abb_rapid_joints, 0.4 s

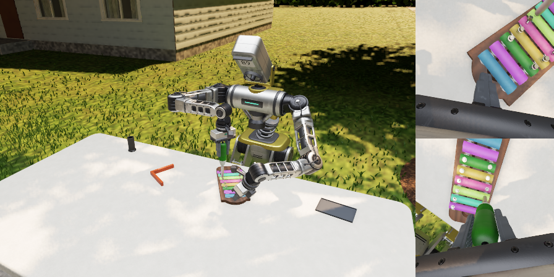R joints 93 20 -87 108 -86 94 24, 365 -20 159, 1 -1 -100, 90 -43 1, 36. L joints 47 29 -42 79 -101 91 110, 483 115 29, -12 -52 -85, -97 23 -1, 0. Torso joints 338. Base. Camera 1456 612 835, -75 -50 -43, -54 84 -2
T_ROB_R: MoveAbsJ [93.1,20.0,-86.6,107.9,-86.2,93.8,23.6], vmax, fine, tool0;
T_ROB_R: g_MoveTo 36.1;
T_ROB_L: MoveAbsJ [46.8,28.6,-42.2,79.4,-100.9,90.9,110.3], vmax, fine, tool0;
T_ROB_L: g_MoveTo 0.0;
Set_torso [338.4];
Set_base [0.0,0.0,0.0];

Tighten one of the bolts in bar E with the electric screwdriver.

T_ROB_R: MoveAbsJ [92.2,20.3,-87.2,108.0,-86.8,92.8,23.3], vmax, fine, tool0;
T_ROB_R: g_MoveTo 26.1;
T_ROB_L: MoveAbsJ [46.7,28.5,-42.4,78.9,-101.1,90.9,110.1], vmax, fine, tool0;
Set_torso [337.5];
